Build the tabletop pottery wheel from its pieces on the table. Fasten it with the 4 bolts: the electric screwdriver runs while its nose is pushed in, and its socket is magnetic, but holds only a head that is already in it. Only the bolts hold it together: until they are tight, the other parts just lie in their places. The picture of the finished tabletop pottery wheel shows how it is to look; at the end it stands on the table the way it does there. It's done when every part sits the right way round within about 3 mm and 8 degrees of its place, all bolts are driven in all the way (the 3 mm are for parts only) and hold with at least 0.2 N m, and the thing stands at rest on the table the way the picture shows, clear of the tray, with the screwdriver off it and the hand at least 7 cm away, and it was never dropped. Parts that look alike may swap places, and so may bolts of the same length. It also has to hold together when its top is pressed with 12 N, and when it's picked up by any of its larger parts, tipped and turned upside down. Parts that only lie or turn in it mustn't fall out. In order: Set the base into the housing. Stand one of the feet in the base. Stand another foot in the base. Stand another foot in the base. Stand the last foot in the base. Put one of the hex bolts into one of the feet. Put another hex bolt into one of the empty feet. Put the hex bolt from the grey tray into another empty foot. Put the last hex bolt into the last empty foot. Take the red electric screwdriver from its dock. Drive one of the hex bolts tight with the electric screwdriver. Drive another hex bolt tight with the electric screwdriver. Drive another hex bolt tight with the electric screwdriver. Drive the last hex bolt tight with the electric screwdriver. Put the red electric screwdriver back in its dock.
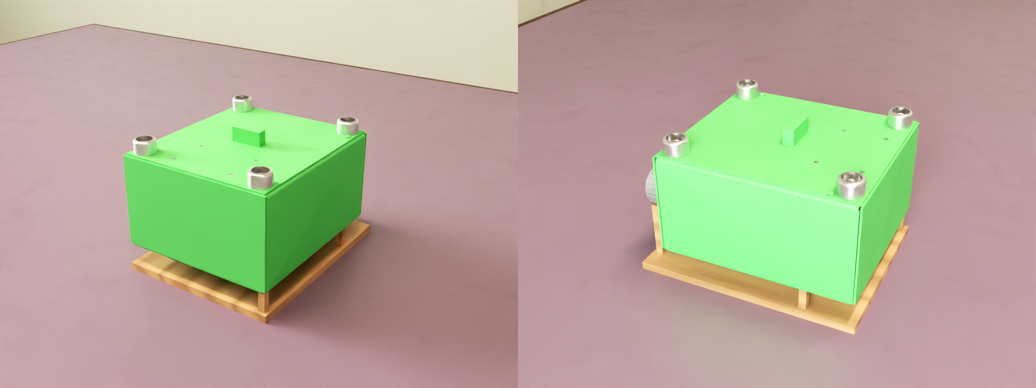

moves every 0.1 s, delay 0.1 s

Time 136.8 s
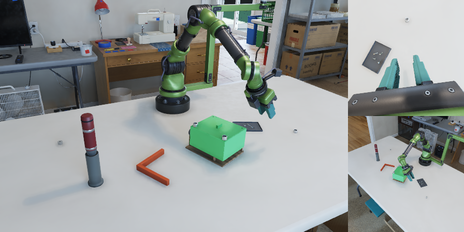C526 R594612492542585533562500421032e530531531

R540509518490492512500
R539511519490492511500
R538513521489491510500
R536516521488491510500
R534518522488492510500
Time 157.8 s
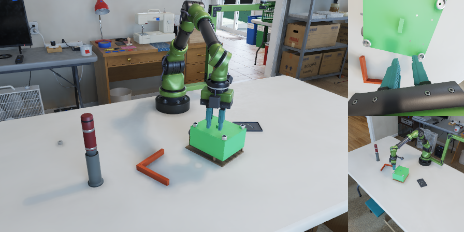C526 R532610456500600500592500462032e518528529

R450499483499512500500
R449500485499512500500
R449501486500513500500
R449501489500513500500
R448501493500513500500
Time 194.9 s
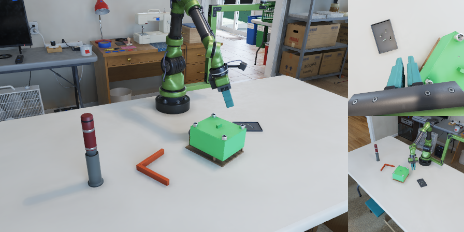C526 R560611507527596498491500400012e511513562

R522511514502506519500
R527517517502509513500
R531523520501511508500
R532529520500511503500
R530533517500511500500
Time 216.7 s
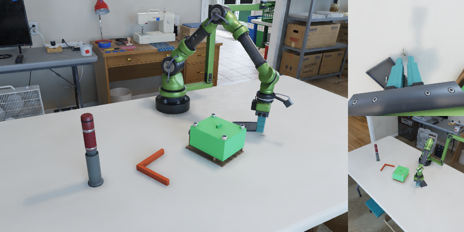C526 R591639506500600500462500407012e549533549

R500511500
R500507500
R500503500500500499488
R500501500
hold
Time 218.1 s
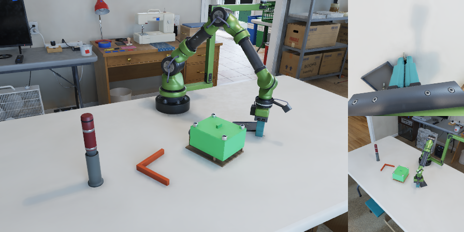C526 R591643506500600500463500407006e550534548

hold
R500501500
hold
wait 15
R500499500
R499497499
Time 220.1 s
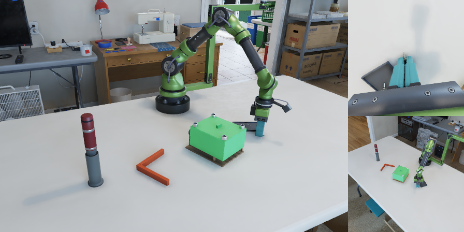C526 R591643506500600500463500407006e552535550

R497490498501498503500
R495481496502496506500
R493472493503493510500
R489465487504491515500
R485463482504489520500
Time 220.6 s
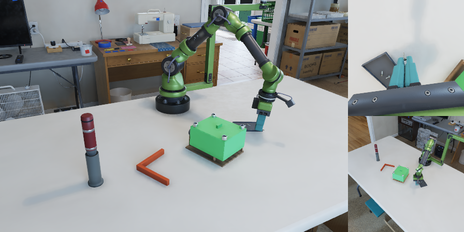C526 R587631503485599504473500404006e551534550

R481465479504487522500
R477468476503487523500
R475471473502487524500
R474475471501487524500
R474479469500487523500
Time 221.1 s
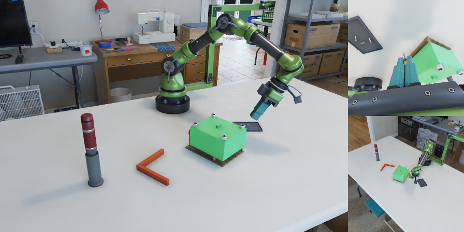C526 R575614489446584500497498400006e557543545

R472483467499487523500
R470486467498487523500
R470489467496487522500
R471491467495487521500
R471493468494487521500
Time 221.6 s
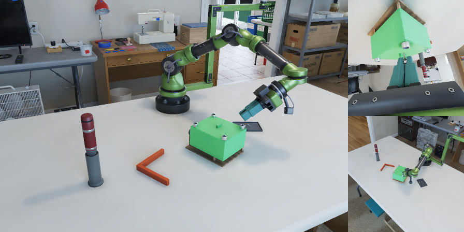C526 R559607472419554480522497402006e562551542

R471495468493487521500
R473499470493488519500
R476502473492490517500
R482505479493492513500
R488508486496494508500
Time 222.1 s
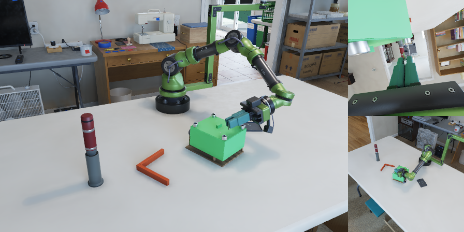C526 R546606457412523459541496409006e565556542

R493508492498496504500
R497508497
R500506499
R500504500
hold
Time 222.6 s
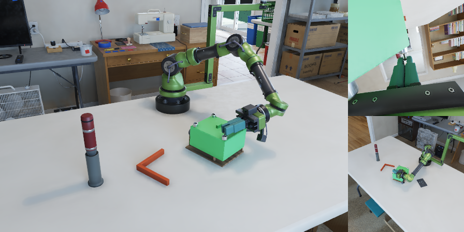C526 R544610454413517455545496411006e566560541

hold
R501501500
hold
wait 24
R500501500
hold
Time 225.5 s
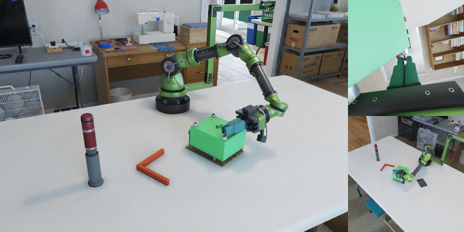C526 R544610454413517455545496411006e566561541

R500501500
R500501500
R500502500
hold
R500501500
R500501500
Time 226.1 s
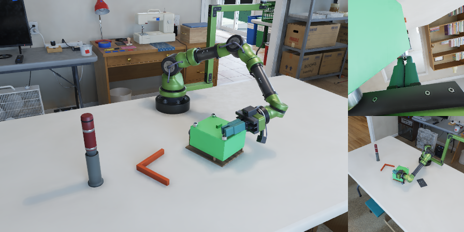C526 R544611454413517455545496411006e566561541

hold
R500501500
R500501500
R500501500
R500501500
hold
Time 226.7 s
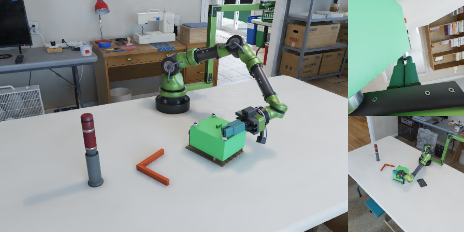C526 R544612454413517455545496411006e566561541

hold
hold
Re505506505
hold
hold
R500501500500500500500
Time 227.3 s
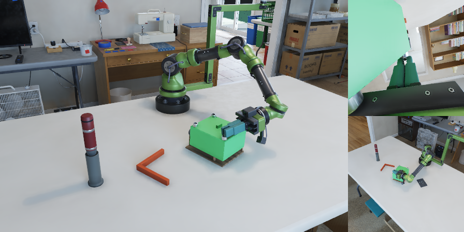C526 R544612454412517455545496411006e568563542

hold
hold
hold
hold
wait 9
R500500500
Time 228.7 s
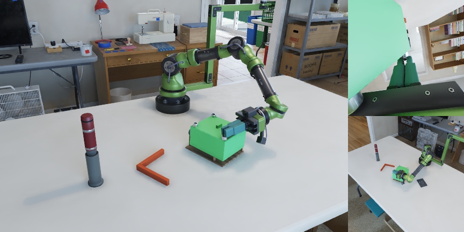C526 R544612454412517455545496411006e568563542

R500499500500500500515
R500499500500500500506
hold
hold
hold
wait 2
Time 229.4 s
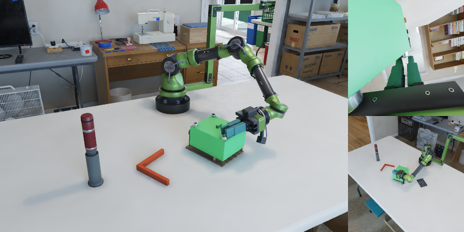C526 R544612454412517455545496411012e568563542

hold
hold
hold
hold
hold
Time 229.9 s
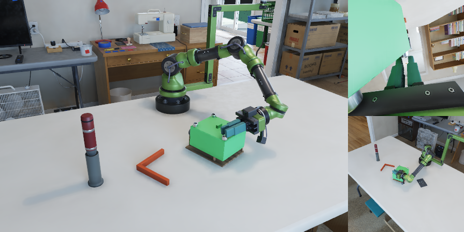C526 R544612454412517455545496411012e568563542

hold
hold
hold
hold
hold
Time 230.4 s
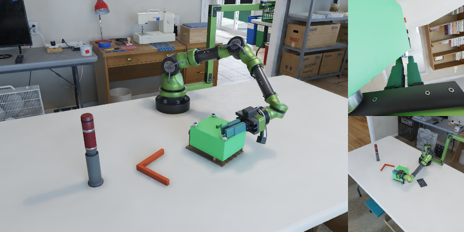C526 R544612454412517455545496411012e568563542

hold
hold
hold
hold
hold
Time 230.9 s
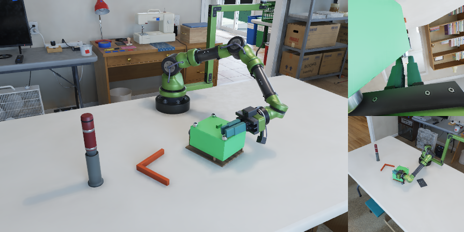C526 R544612454412517455545496411012e568563542

hold
hold
hold
hold
hold
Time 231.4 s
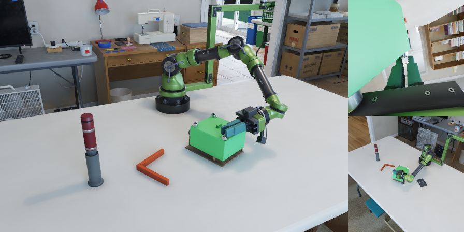C526 R544612454412517455545496411012e568563542

hold
hold
hold
hold
hold
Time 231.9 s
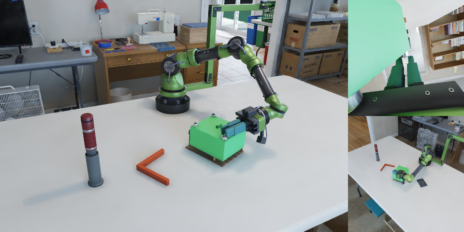C526 R544612454412517455545496411012e568563542

hold
hold
hold
hold
hold
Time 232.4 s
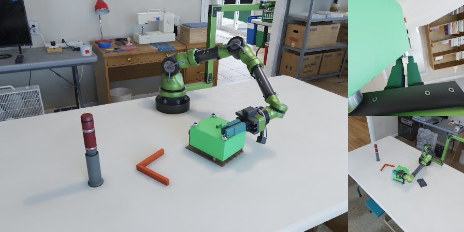C526 R544612454412517455545496411012e568563542

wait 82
R500499500
R500496500
R501493502501499499500
R503491506502497496500
R507490512504493493500
R512492520507490490500
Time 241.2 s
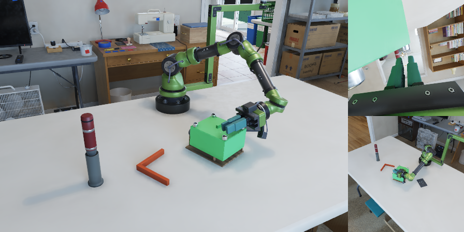C526 R545608457416523451550496413012e566555546

R516495527509487487509
R518498531511485485500
R519501533513484485500
R520503534515483486500
R521504534516483486500e459464511
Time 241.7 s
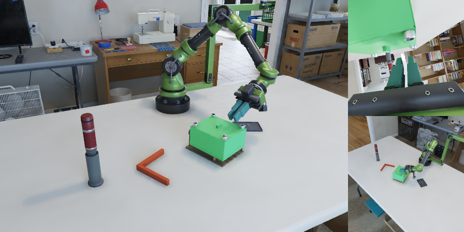C526 R555607474443555439572497431021e551530560

R521506534516484487500
R520508534517484489500
R520510534518483490500
R520512533519483490500
R520515533520483491500
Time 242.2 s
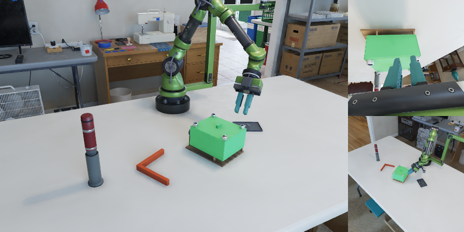C526 R567612492477583449590498456021e532519563

R520517532521483493500
R519521531521483494500
R517524529522483495500
R515529526522483497500
R513530522520484498500
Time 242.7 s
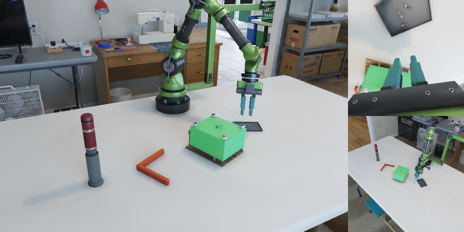C526 R577624509498598481599500487021e530519557

R509529518516487499500
R505525512512491499500
R503517507507495500500
R502509503
R500504501501499500500
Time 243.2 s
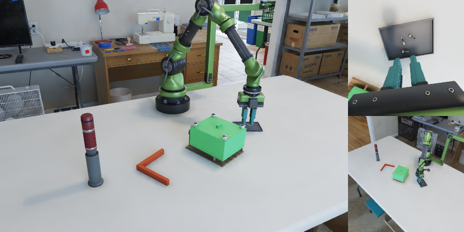C526 R580635515500600500600500502021e535524548

hold
hold
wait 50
R500501501
R501503503
R501506506
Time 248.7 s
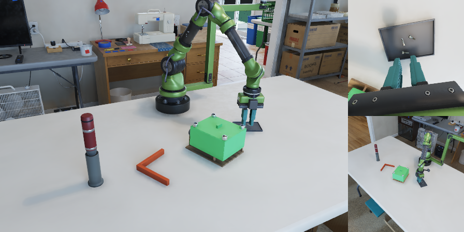C526 R580636515500600500600500502021e535524548

R500509508500501500500
R500511508
R500510506
R500508504
R500506502500501500500
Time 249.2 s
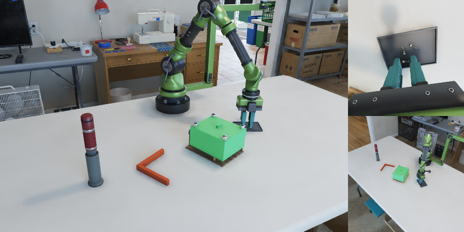C526 R580641518500600500600500502021e538525548

R501504501
R500503500500500500497
R500501500
hold
hold
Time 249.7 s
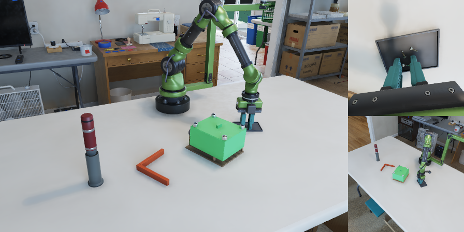C526 R580643519500600500600500501021e538526547

R500500500500500500497
hold
R500500500500500500497
hold
hold
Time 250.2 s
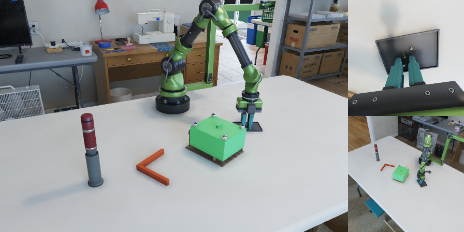C526 R580642519500600500600500501016e538526547

R500501500500500500497
hold
R500500500500500500497
hold
hold
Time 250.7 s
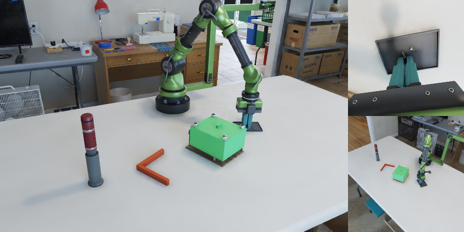C526 R580643519500600500600500501006e538526547

hold
hold
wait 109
R500498500
R500496500
R501493498500495500500
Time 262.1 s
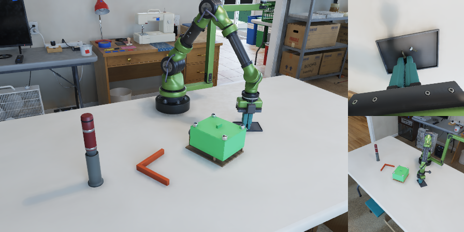C526 R580642519500600500600500501006e538526548

R502492496500490500500
R504493492500482500500
R507494488500473500500
R509497485500467500500
R509500484500464500500
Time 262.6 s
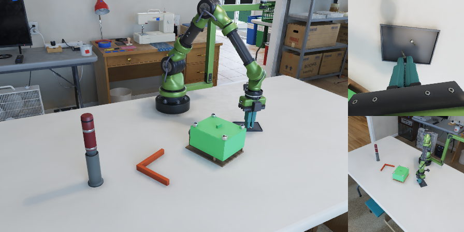C526 R582638515500600500594500534006e536526546

R509501484500463500500
R510502484500463500500
R510503484500465500500
R509503487500469500500
R506504491500476500500
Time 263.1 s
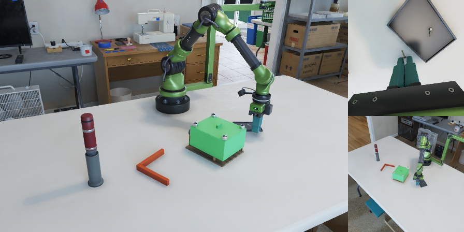C526 R588639506499600500547500588006e537532535

R504506495500484500500
R501507497499492499500
R500507499
R500505500500500500500
R500503500
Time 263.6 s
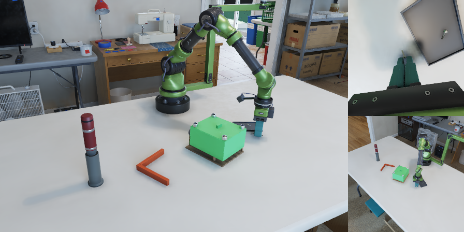C526 R589643504500600500533500594006e538534533

hold
hold
hold
R500500500
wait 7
R500500500500500500506
hold
hold
hold
hold
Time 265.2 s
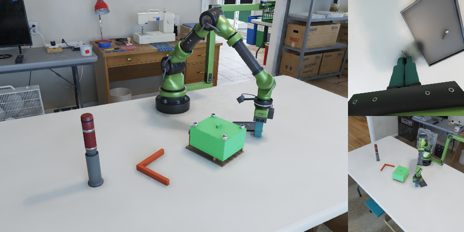C526 R589643504500600500534500594012e538534533

hold
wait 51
R501500499
R502500498
R503500498
hold
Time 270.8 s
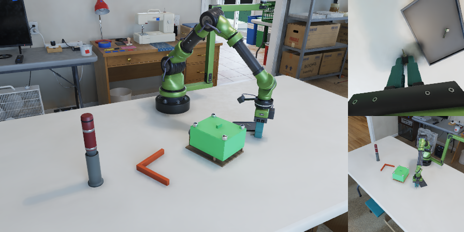C526 R589643503500600500534500594012e538534533

R501500500500500500497
R501500500500500500507
hold
hold
hold
hold
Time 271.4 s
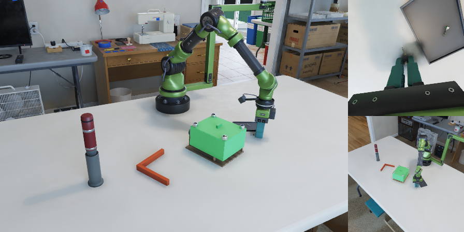C526 R590643503500600500533500594009e539535532

R500500500500500500497
hold
hold
hold
hold
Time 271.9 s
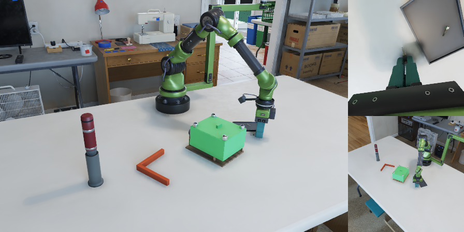C526 R590643503500600500533500594006e539535532

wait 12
R500500499
R501499499
R504499498
R508499497
R509500497
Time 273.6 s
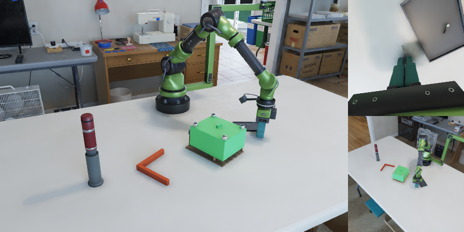C526 R591643503500600500533500594006e539535532

R509501497
R507501498
R504501499500500500506
hold
hold
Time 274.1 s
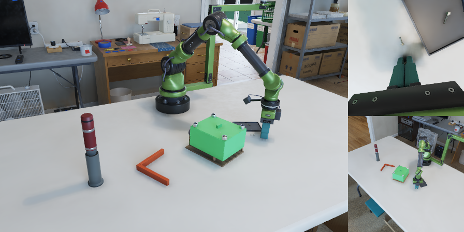C526 R595643501500600500534500594012e542537531

hold
hold
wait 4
Re504499505
hold
hold
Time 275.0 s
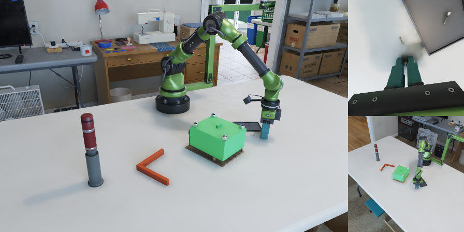C526 R595643502500600500533500594012e543537533

hold
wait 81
R500498500
R499494500500499500500
R498488501500498500500
R496485502500496500500
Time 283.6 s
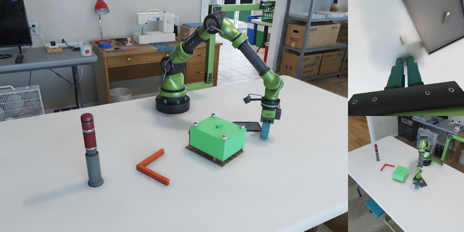C526 R594641502500600500533500595012e541536533

R491484503500493500500
R488486505500490500500
R487493506500490500500
R489500505500493500500
R493504503501496500500
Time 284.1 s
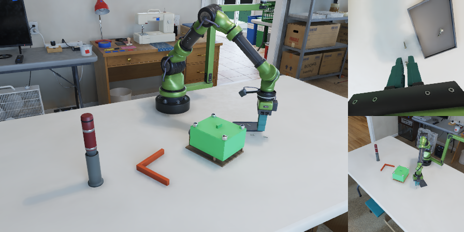C526 R589635504500600500518500598012e536530536

R497504502
R499503501
hold
hold
hold
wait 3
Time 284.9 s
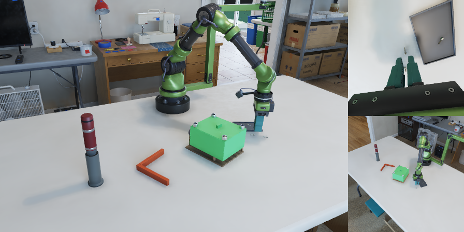C526 R588636505500600501516499599012e535531535

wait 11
R500502500
R500505500
R499508500
R499511501
R500512501
R500511500
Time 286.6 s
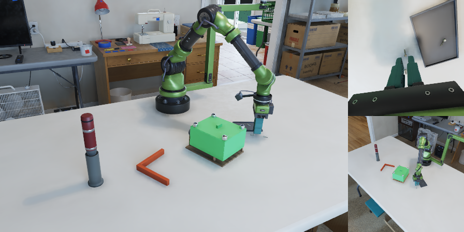C526 R588640505500600501516499599012e537532534

R500508500499501500500
R500505500499501500488
R500502500
hold
hold
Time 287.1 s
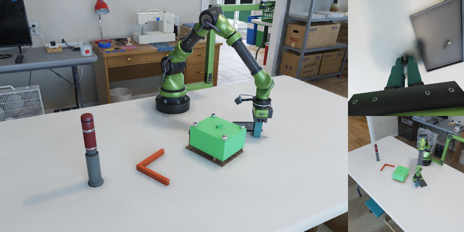C526 R588643505500600500517500599006e538533534

hold
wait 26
R500499500
R499496500
R499489499500505500500
R499483498500512500500
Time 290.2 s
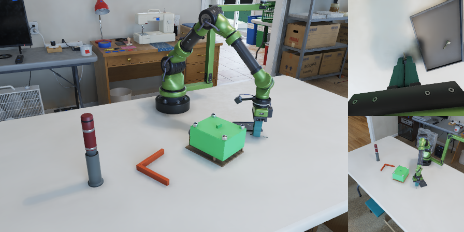C526 R587641505500600500520500598006e537532534

R498478496500522500500
R496475494501530500500
R495473493501535500500
R494473493500538500500
R493475492498539499500
